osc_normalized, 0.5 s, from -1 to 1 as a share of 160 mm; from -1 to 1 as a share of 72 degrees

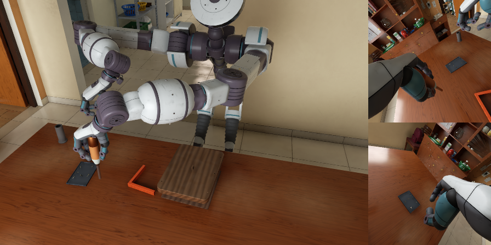R 591 -425 274, 0 0 -100, 51 -86 0, 10, tips 24 37 133, 26 80 135, 9 54 93. L 855 -280 292, -2 0 -100, -5 100 1, 25, tips 22 -35 152, 33 -81 154, 8 -78 154. Base. Camera 1537 259 971, -79 -24 -56, -28 96 -2

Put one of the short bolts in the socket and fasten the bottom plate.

[0.062, -0.015, -0.088, 0.098, -0.032, -0.158, 0.83, 0.000, 0.000, 0.000, 0.000, 0.000, 0.000, 0.000, 0.000, 0.000, 0.000, 0.000, 0.000, 0.000, 0.000, 0.000, 0.84, 0.000, 0.000, 0.000, 0.000, 0.000, 0.000, 0.007, -0.007, 0.004, 0.000, 0.000, 0.000]
